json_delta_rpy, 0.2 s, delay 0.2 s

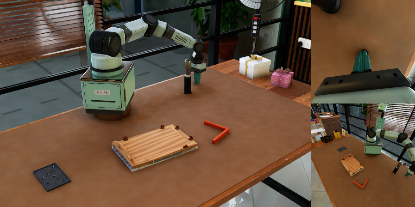R 416 413 16, 0 0 -100, -79 61 0, 0. Camera 485 -1601 875, -14 88 -45, 99 15 -2

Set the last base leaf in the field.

{"arm": {"position": {"x": 0.9, "y": -0.4, "z": 10.6}}}
